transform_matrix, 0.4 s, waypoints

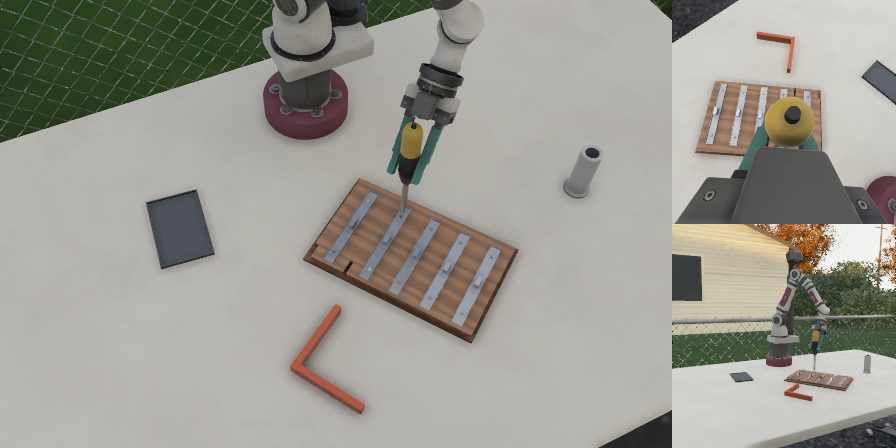R 337 35 162, 35 -50 -79, -82 -58 0, 32. Camera 942 -367 1071, -51 23 -83, 42 91 0
matrix: 0.458 -0.815 0.354 0.337 -0.644 -0.579 -0.500 0.035 0.613 0.002 -0.790 0.162; gripper: 0.032

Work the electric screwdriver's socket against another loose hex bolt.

matrix: 0.459 -0.815 0.354 0.336 -0.644 -0.579 -0.500 0.034 0.613 0.002 -0.790 0.157; gripper: 0.000
